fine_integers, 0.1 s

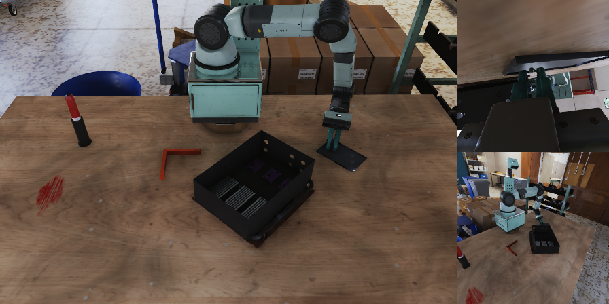R 191 378 23, 78 -25 -57, 31 95 0, 13. Camera 1176 1 897, -74 1 -67, 1 100 0
19136,37804,2319,3409,21602,-1752,1318

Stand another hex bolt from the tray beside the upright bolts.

19130,37796,2102,3413,21606,-1760,1617
